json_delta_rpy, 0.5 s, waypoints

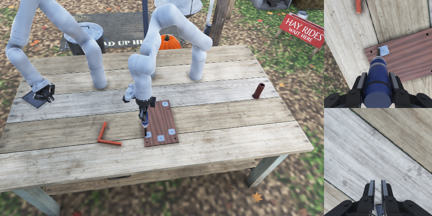R 249 -592 863, 0 14 -99, 60 -79 -11, 10. L 521 -71 981, 1 1 -100, -96 29 -1, 34. Camera 1171 -114 1844, -61 12 -78, 15 99 3

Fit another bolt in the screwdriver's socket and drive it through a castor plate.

{"right": {"position": {"x": -65.0, "y": -76.4, "z": -19.2}, "rotation": {"roll": -6.6, "pitch": 0.3, "yaw": -8.1}}, "left": {"position": {"x": 0.0, "y": -0.1, "z": 1.1}, "grip": 0.01}}
